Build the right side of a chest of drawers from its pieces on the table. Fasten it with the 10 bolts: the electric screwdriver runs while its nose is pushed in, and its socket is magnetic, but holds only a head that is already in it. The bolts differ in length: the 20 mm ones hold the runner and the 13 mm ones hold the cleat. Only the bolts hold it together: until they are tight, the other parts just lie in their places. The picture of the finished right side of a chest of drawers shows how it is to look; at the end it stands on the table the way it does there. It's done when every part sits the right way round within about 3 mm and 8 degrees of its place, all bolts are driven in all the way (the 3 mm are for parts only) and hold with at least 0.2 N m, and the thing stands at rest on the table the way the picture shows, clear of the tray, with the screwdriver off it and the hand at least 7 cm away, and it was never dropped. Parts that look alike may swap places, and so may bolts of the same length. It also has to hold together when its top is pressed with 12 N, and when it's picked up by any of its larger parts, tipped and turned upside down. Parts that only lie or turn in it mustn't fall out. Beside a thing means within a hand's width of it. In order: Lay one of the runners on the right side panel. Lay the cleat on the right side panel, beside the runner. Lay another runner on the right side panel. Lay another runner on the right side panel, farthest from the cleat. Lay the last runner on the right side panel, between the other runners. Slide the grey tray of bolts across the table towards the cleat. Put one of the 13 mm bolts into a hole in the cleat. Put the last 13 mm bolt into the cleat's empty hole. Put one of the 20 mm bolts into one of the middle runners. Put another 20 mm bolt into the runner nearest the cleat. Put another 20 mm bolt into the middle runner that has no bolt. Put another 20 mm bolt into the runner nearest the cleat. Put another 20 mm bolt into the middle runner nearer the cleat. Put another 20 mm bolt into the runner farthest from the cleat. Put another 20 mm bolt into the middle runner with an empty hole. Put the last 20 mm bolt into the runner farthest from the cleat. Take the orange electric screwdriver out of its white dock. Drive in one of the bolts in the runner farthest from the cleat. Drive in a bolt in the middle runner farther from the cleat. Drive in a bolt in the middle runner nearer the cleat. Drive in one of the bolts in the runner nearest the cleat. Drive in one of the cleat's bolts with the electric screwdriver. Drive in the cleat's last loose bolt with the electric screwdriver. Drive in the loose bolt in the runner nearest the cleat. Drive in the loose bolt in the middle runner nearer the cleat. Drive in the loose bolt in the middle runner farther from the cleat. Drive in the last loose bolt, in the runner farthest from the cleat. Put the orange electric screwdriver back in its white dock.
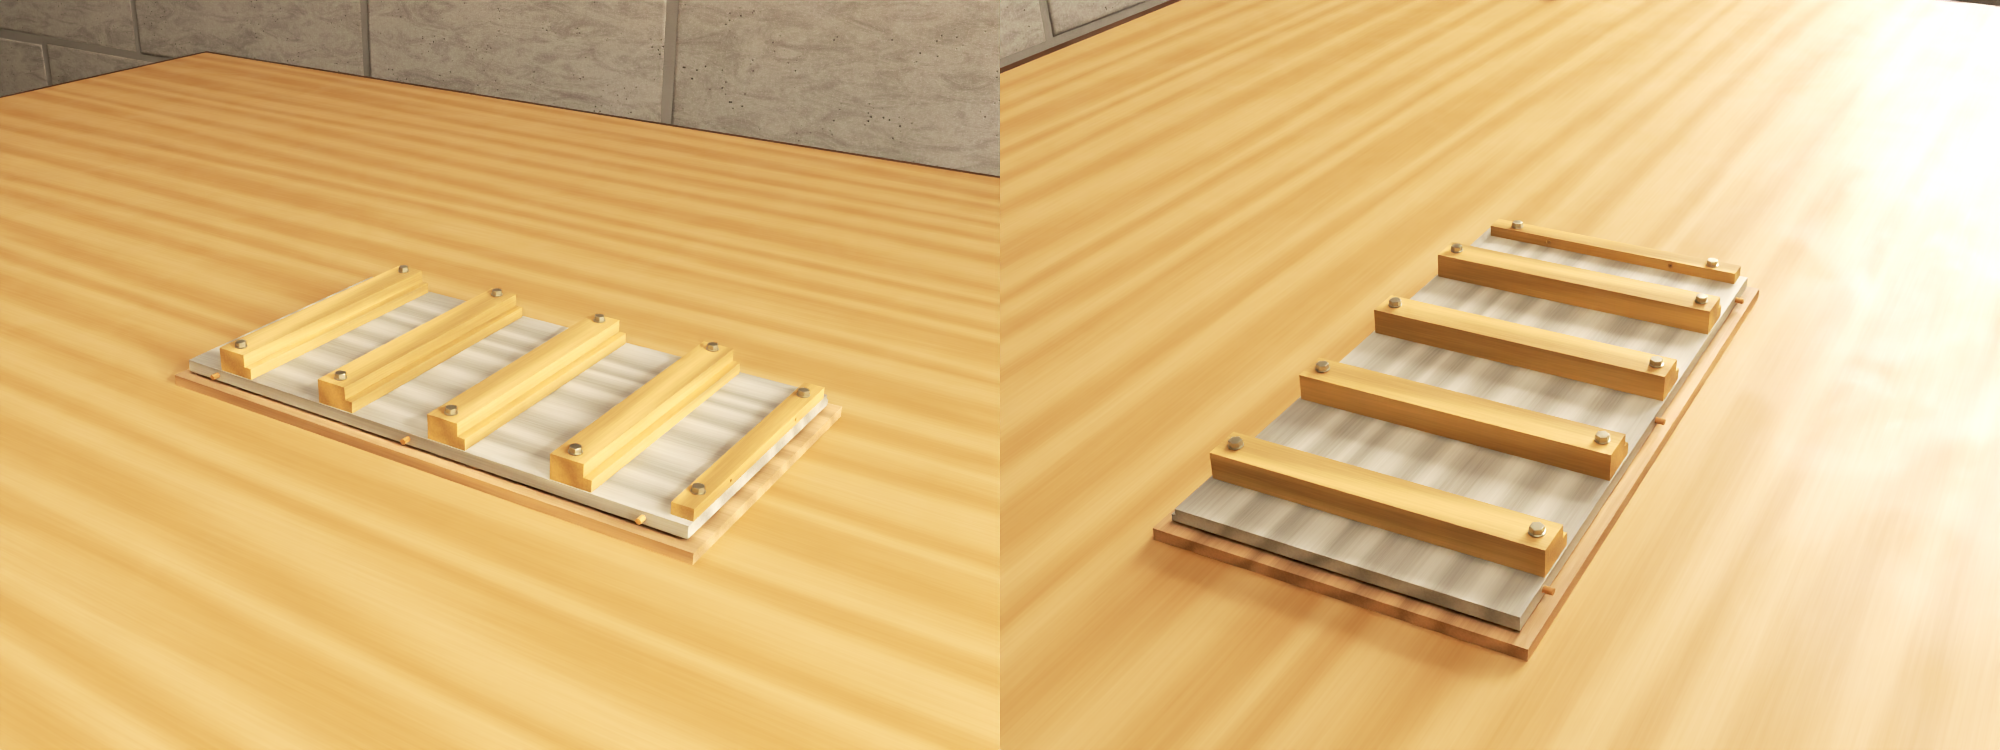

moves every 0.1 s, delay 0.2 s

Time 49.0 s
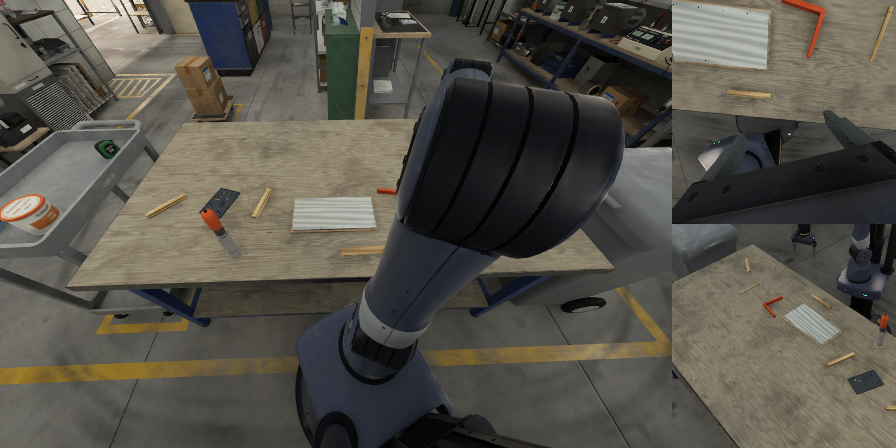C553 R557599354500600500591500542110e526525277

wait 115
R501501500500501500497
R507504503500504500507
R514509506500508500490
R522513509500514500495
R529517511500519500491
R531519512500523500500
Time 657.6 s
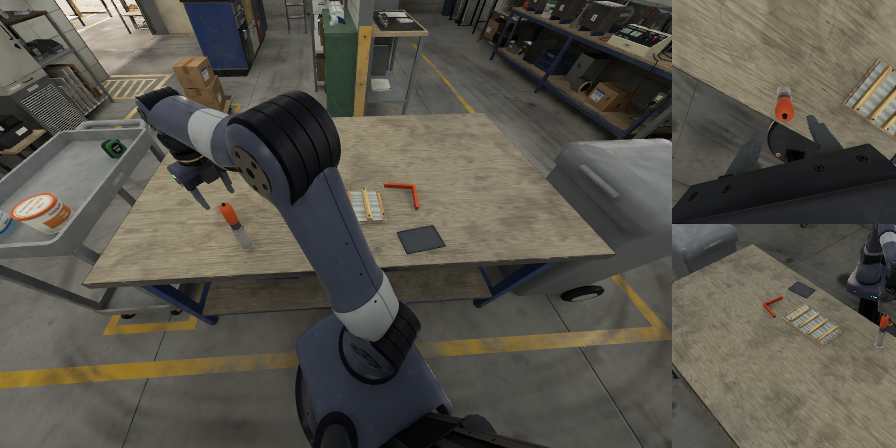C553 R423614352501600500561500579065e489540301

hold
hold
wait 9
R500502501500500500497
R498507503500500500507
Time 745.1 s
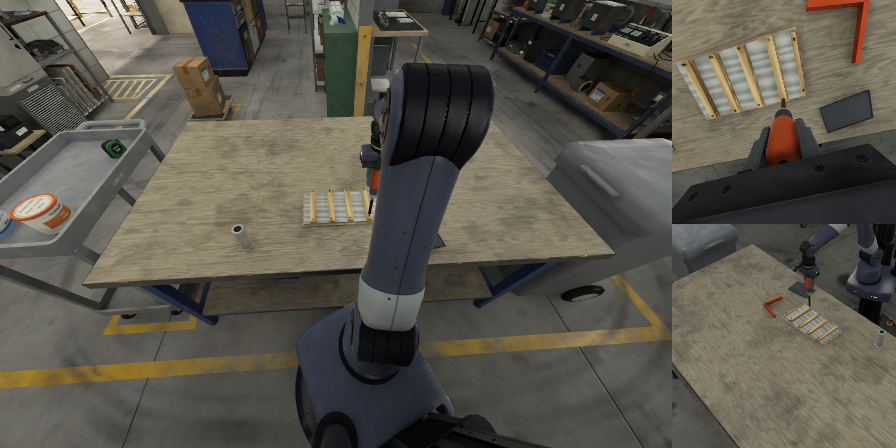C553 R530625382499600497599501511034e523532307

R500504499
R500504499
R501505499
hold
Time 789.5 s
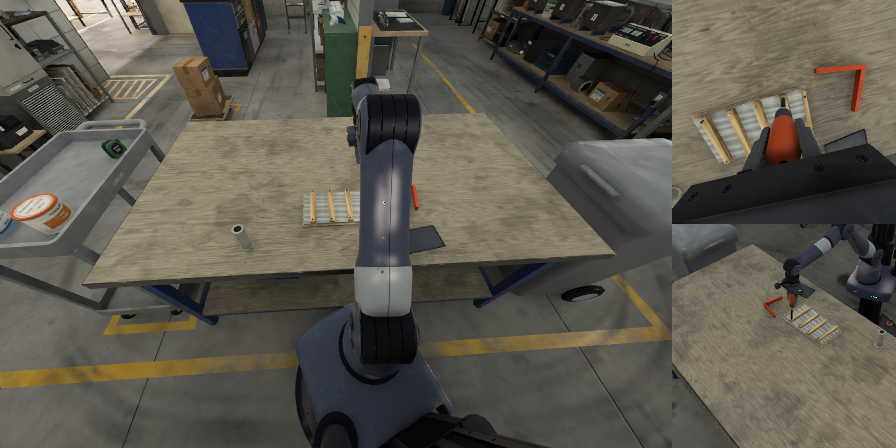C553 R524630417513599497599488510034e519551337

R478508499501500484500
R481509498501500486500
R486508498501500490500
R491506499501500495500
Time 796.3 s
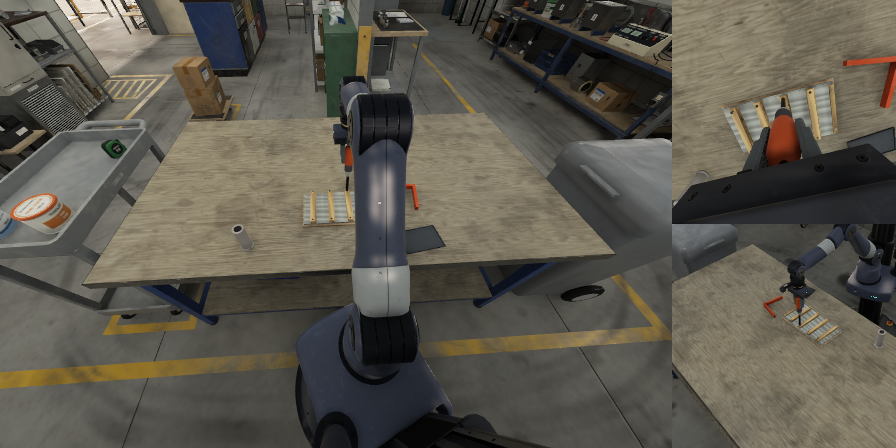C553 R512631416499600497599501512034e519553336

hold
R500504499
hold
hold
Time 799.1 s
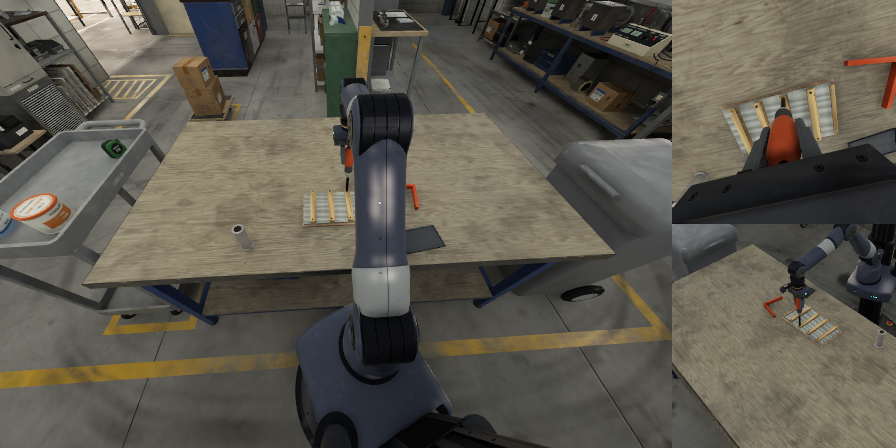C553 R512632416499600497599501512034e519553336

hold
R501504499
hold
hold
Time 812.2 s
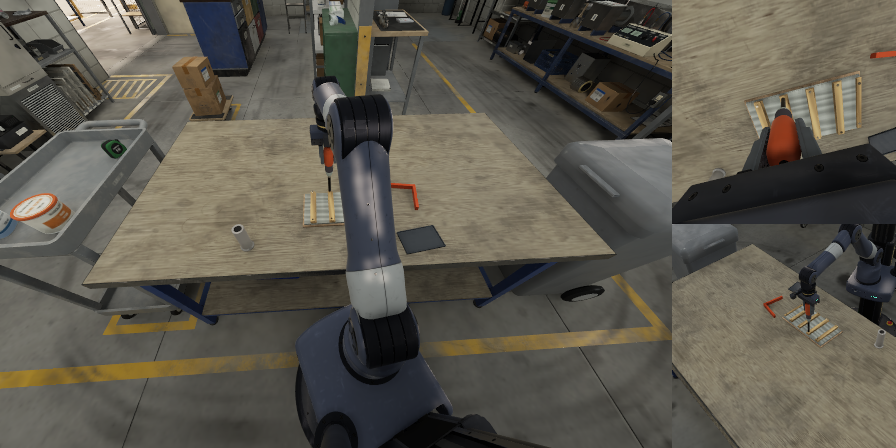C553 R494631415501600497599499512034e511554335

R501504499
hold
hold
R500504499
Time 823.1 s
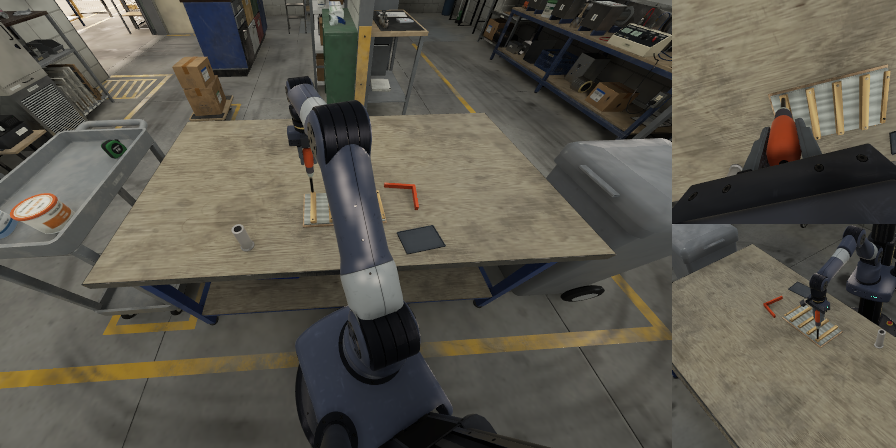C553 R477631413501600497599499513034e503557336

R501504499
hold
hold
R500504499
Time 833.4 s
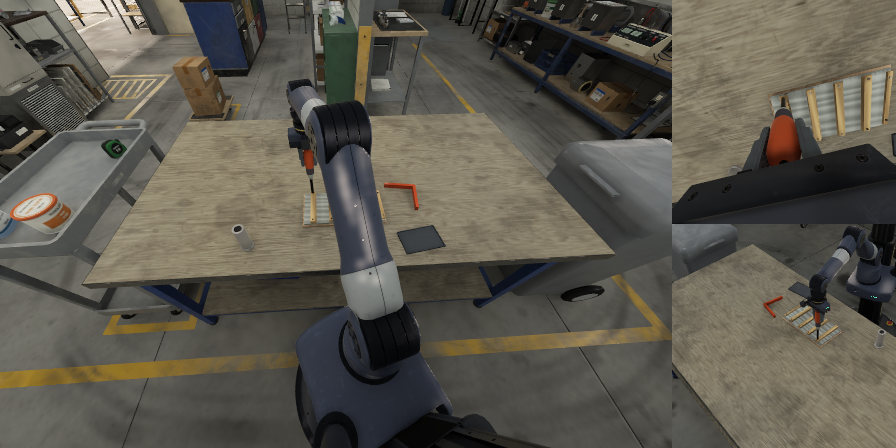C553 R477632413501600497599500513034e503557336

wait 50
R498503497501500499500
R495501494504500496500
R491502489507500493500
R488504484511500490500
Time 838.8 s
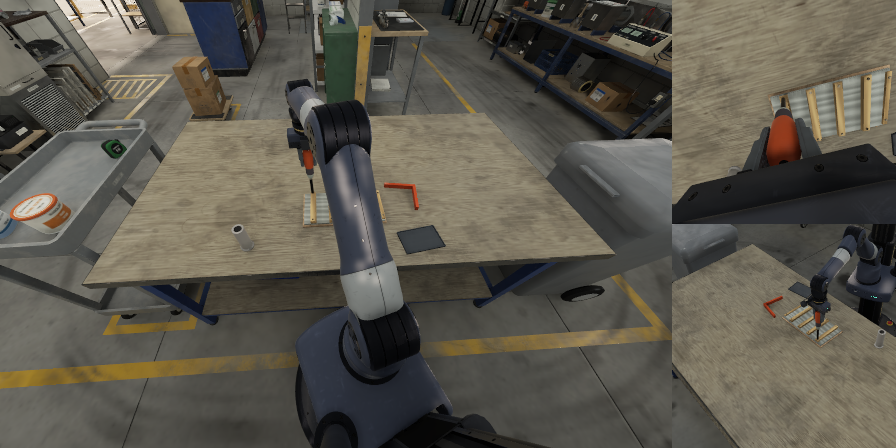C553 R476632413502600499599498513034e503556336

R487505482512500489500
R486506481513500488500
R486507482512500488500
R488507483510500489500
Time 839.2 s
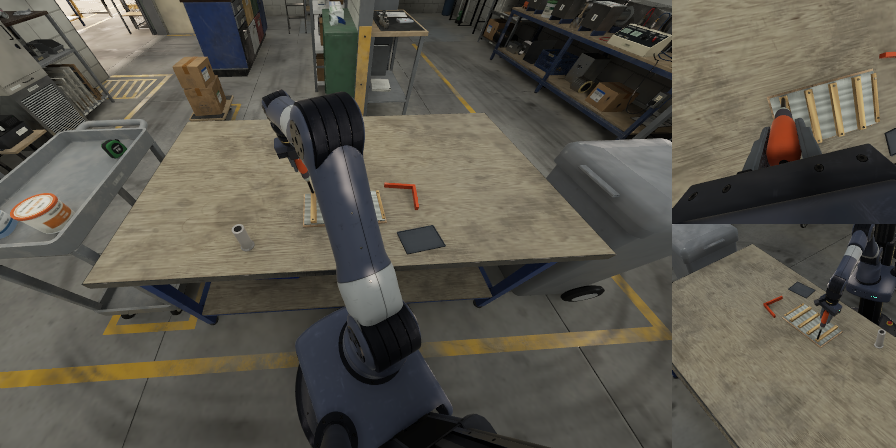C553 R471633407517597517598481511034e498550327

R492507487507500493500
R496505491503500496500
R498502495500501498500
R499498497
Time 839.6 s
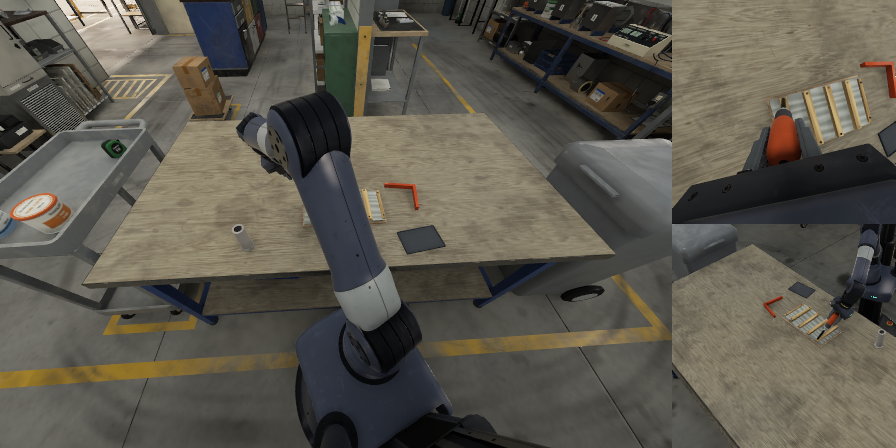C553 R466635401531590533594466507034e493547319

R497492496
R494486494
R487481488498497501500
R480478478496493501500
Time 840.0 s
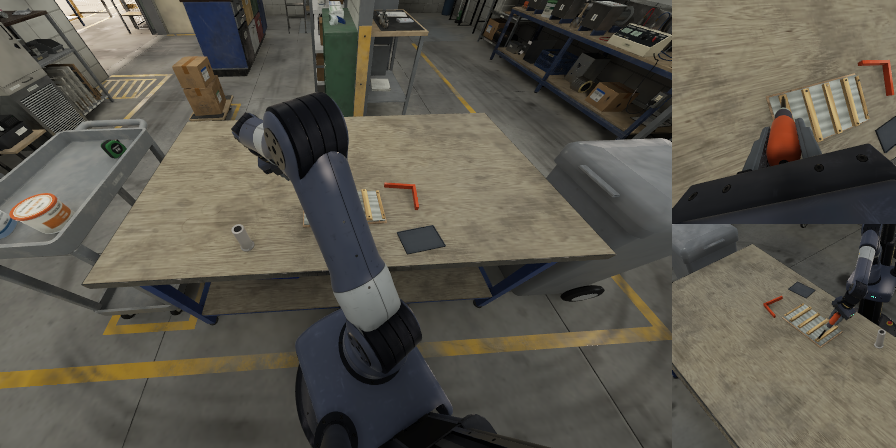C553 R464634399532590531593465506034e492547319

R476477471493490502500
R473477468491488503500
R471478468489485504500
R469480468488483504500
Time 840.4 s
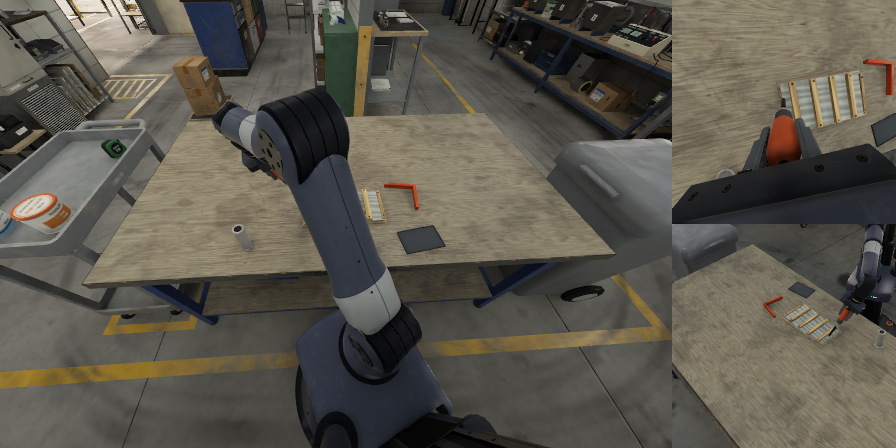C553 R455625389526593527593468520034e492544313

R469482468488482504500
R470485468488481505500
R470487468489481505500
R469486467490481505500
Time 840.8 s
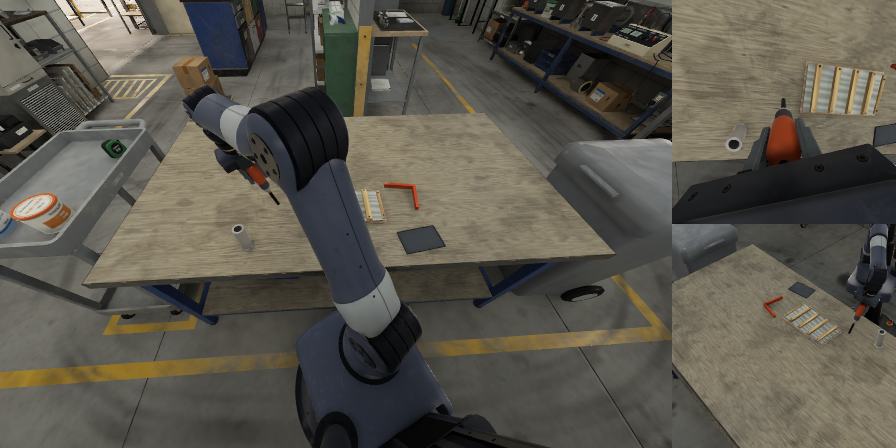C553 R442617376516598515586479547034e491542308

R470486466490482505500
R472485466491484505500
R477488472494487504500
R484491479496492503500
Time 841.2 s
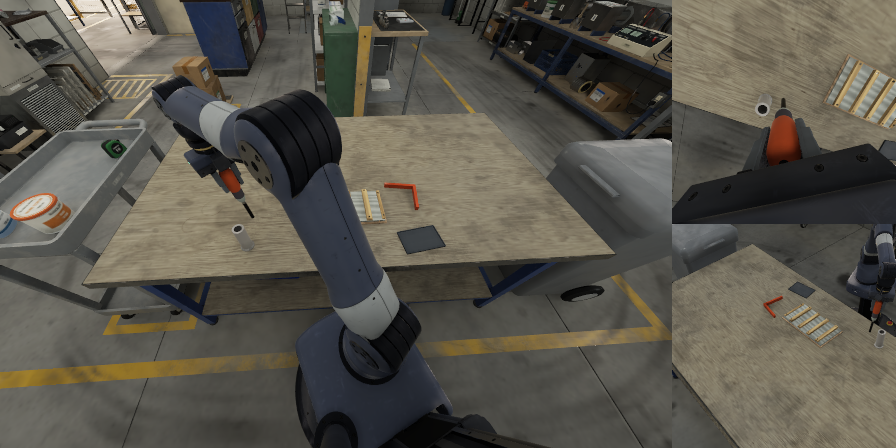C553 R429612361506600503570494571034e489541305

R491494487498496502500
R497496495
hold
hold
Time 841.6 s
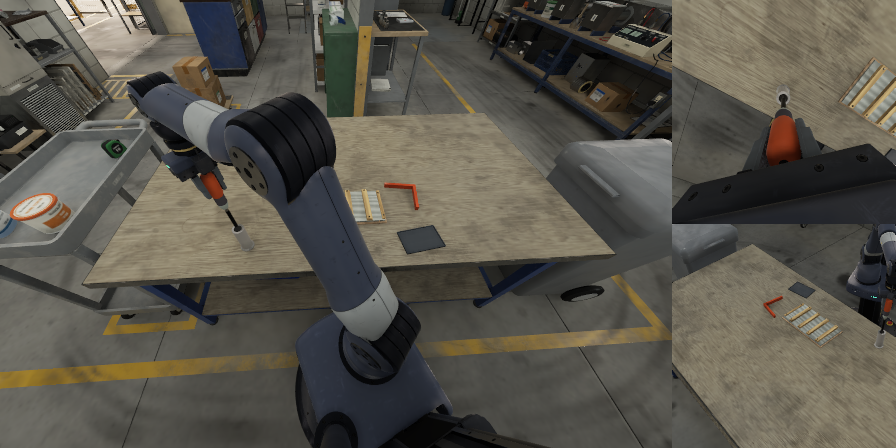C553 R422609353502600498562500578034e487541303

hold
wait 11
R502502500
R504510501
R505519502500499501500
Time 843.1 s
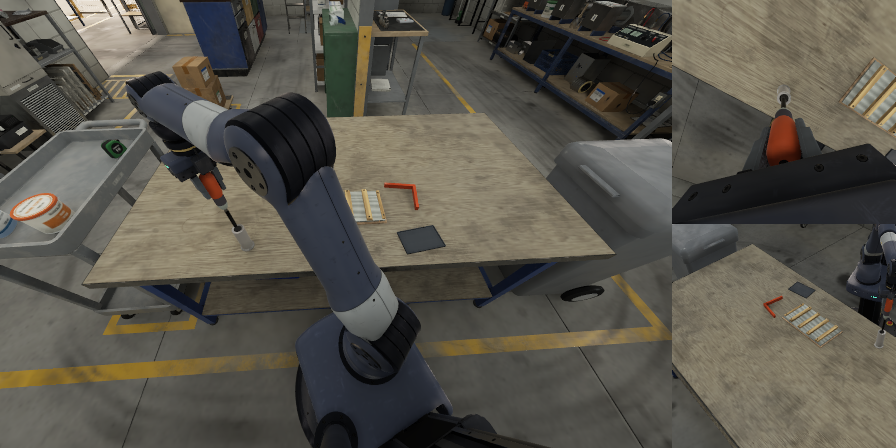C553 R422609353502600498562500578034e487541302

R504529502
R502534501
R501536500
R501532499
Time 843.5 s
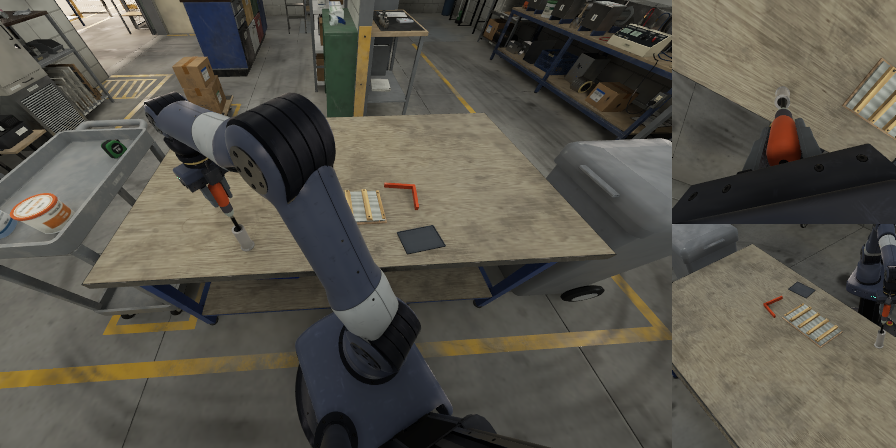C553 R423619354502600498561500579034e487542303

R502522499
R502515499
R502511499
R501508499
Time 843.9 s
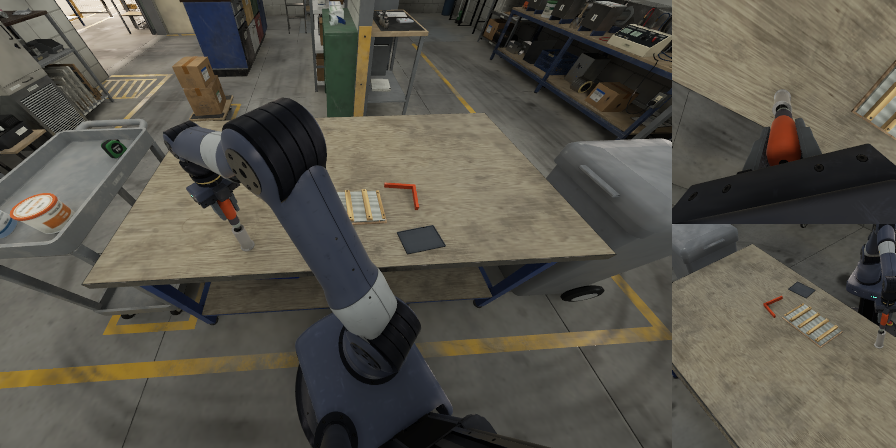C553 R423632354502600498562500579034e485544305

hold
R501501499
hold
hold
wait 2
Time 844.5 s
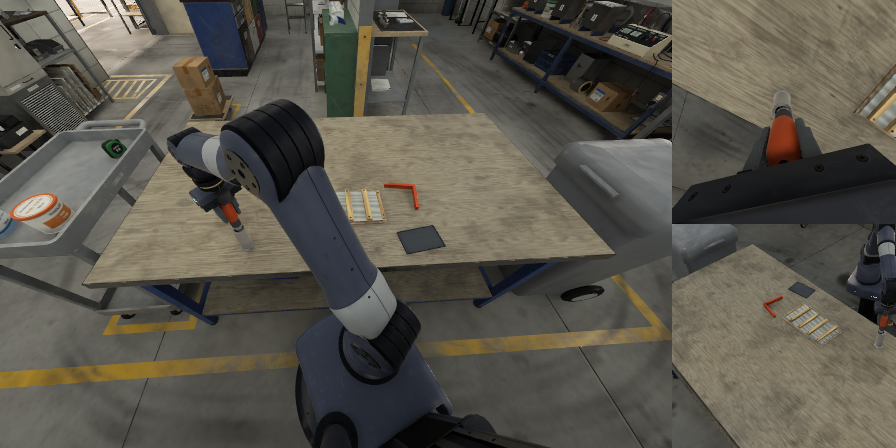C553 R423635354502600499562500579034e484544306

hold
R502503499
R502504499
R501499500500500500500
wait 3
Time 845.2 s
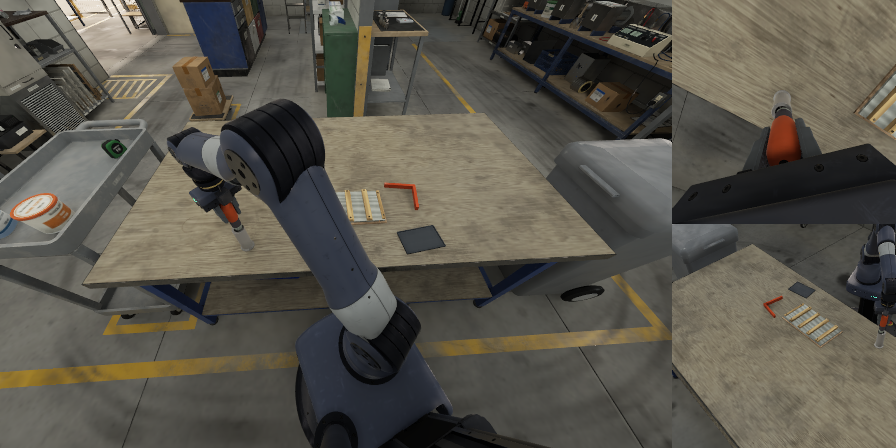C553 R423635354502600499562500579034e484544306

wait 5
R502499499499500500500
R502501499
R502502499
R501498500500500500500
R501498499
hold
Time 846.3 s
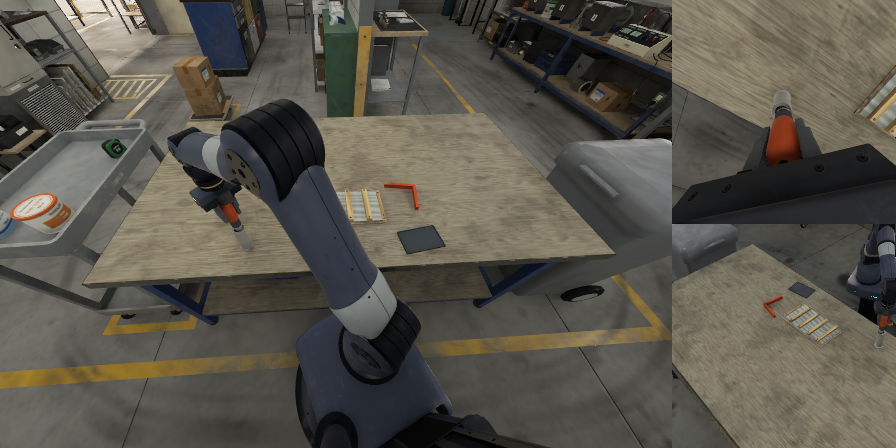C553 R423635354502600498562500579034e484544306

hold
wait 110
R500499500
hold
R500500499
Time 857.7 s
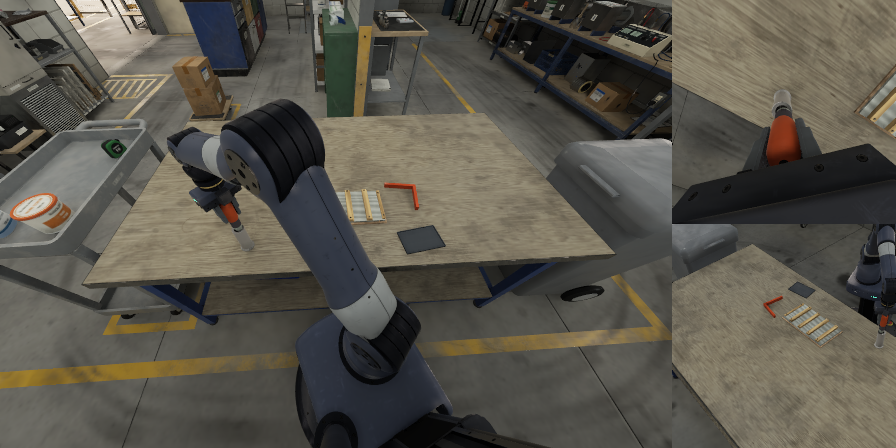C553 R423634354502600498562500579034e484544306

R500500499
R501501499
R501501500
R501502500
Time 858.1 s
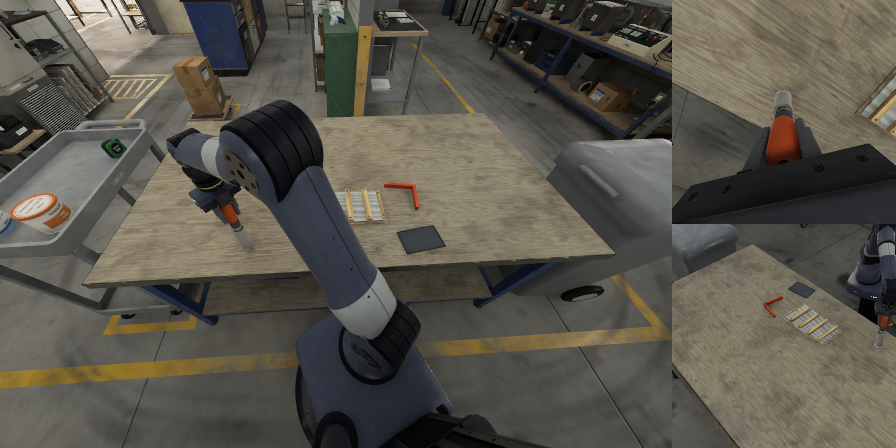C553 R423635354502600498562500579034e483545306

R501501500
R502501499
hold
hold
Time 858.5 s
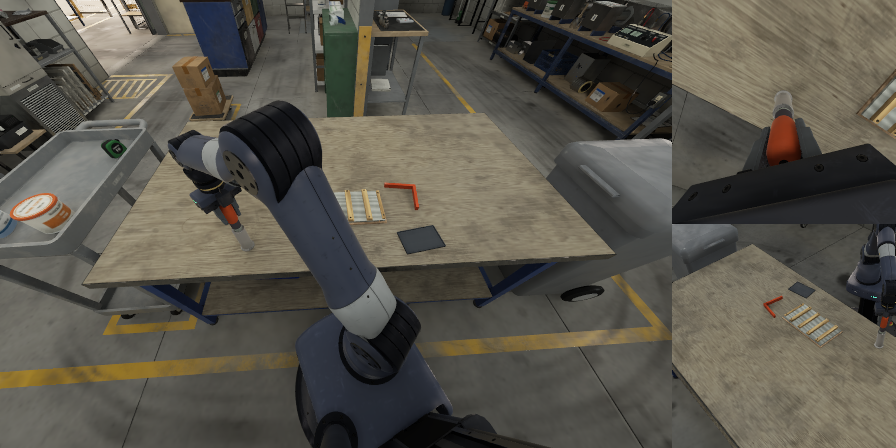C553 R423636354502600498562500579034e483545306

R501499500
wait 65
R502499500
R501500500
R502501500
R501498500
hold
hold
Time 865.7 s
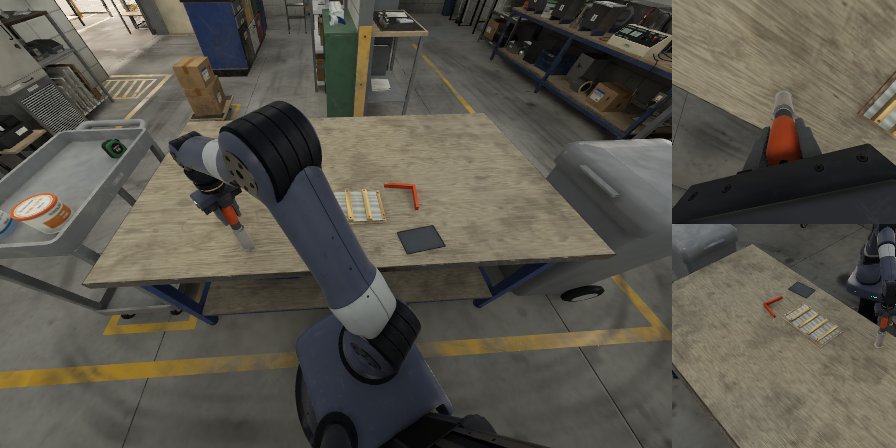C553 R423637354501600498562501579034e483545306

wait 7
R502499500500500500524
hold
hold
R501500500
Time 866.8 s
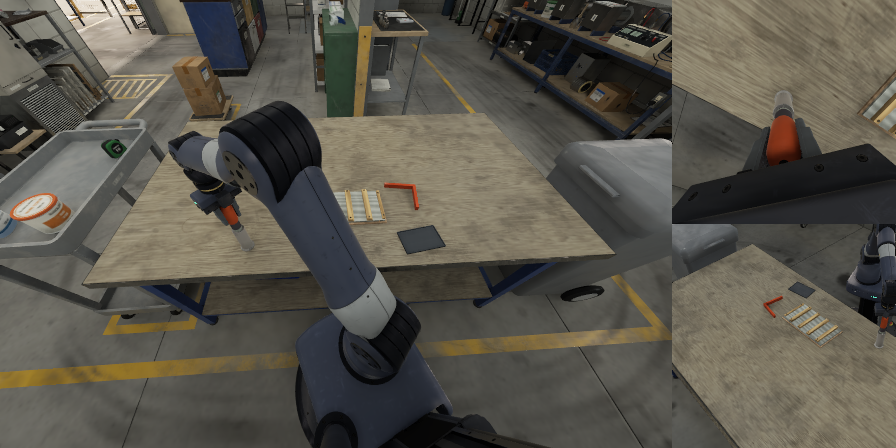C553 R423637354502600498561501579037e483545306

hold
hold
R501495499
R502487499
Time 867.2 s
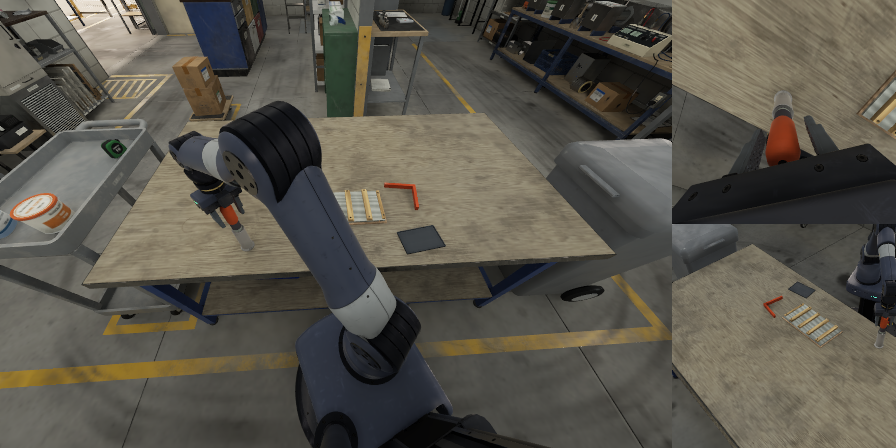C553 R423637354502600498562500579058e483545306

R502476499500501500503
R502466498
R502460498
R502460499
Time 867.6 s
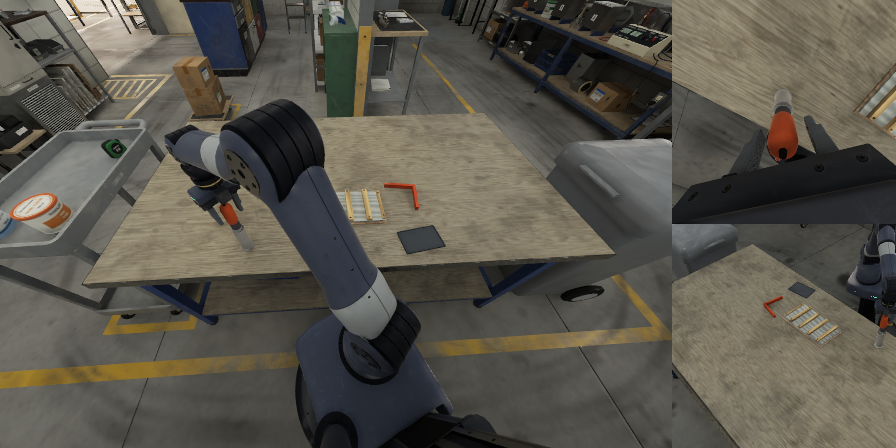C553 R423632353502600498562500578061e484544305

R501466500
R500475500
R500485500500499500504
hold
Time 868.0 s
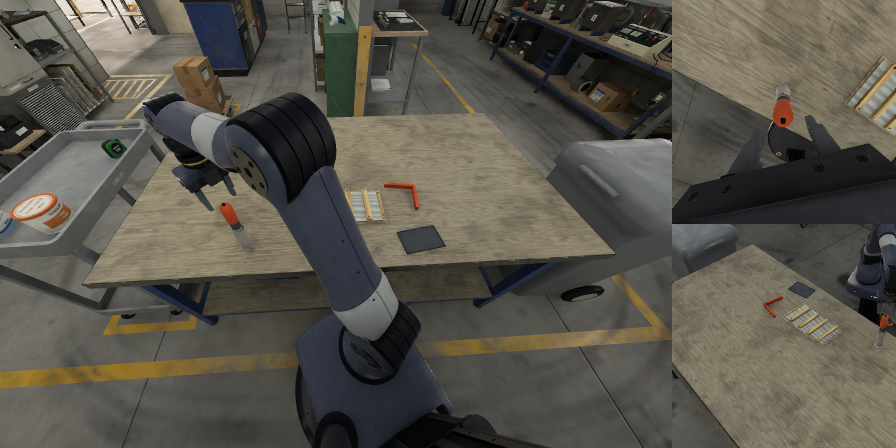C553 R423615353502600498562500578061e487541303

R501499500500500500497
hold
hold
hold
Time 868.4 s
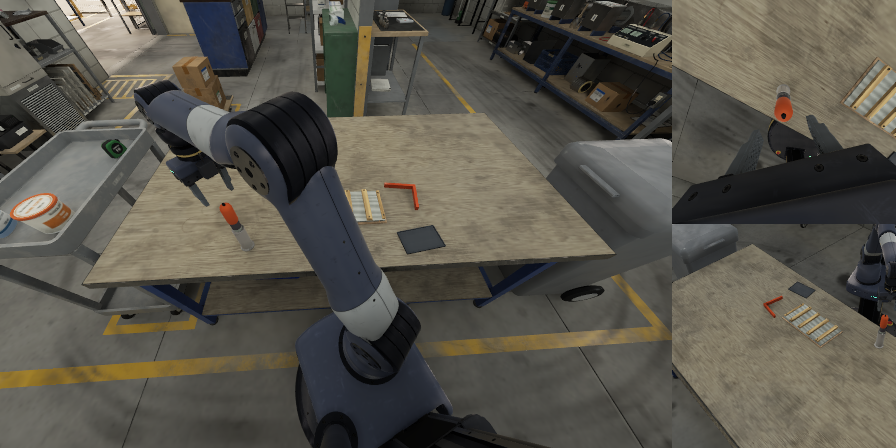C553 R423612353502600498562500579062e488541302

hold
hold
hold
hold
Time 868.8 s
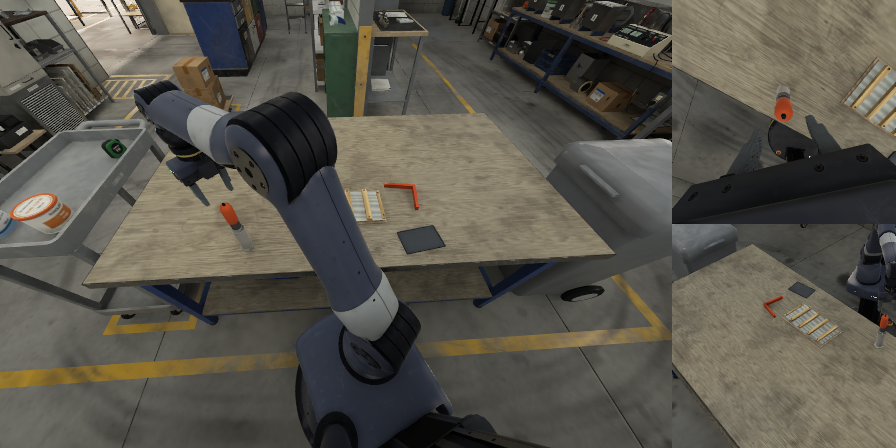C553 R423612353502600498562500579062e488541302

hold
hold
hold
hold
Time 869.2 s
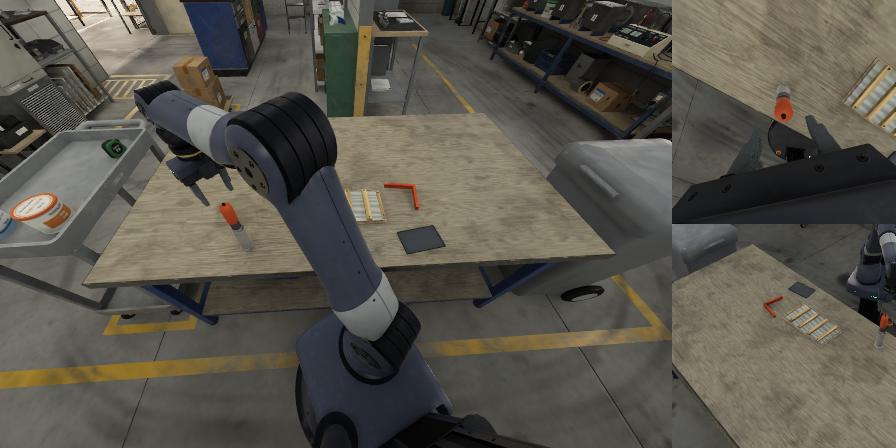C553 R423612353502600498562500579062e488541302

done
